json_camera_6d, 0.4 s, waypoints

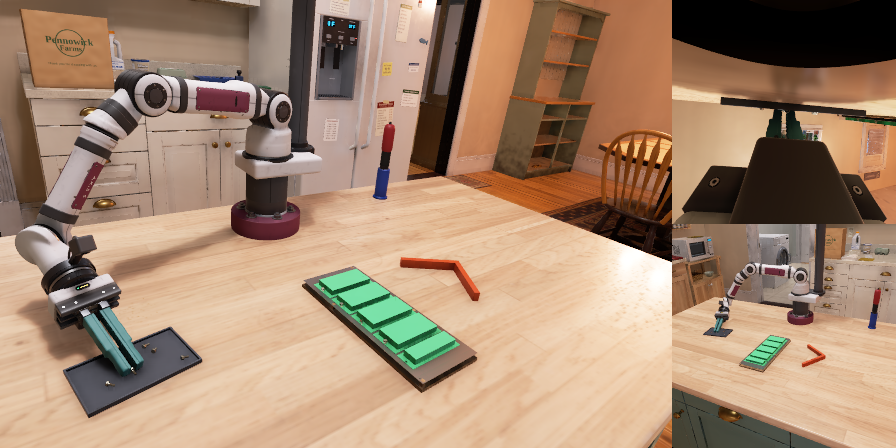R -279 187 558, 69 66 -31, 60 -26 76, 6. Camera 431, 9 -92 -39
{"arm": {"position": [-0.279, 0.187, 0.558], "rotation": [-0.414, 0.707, 0.573, 0.597, -0.264, 0.757], "gripper": 0.006}}

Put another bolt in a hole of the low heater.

{"arm": {"position": [-0.266, 0.168, 0.550], "rotation": [-0.502, 0.725, 0.471, 0.495, -0.206, 0.844], "gripper": 0.000}}
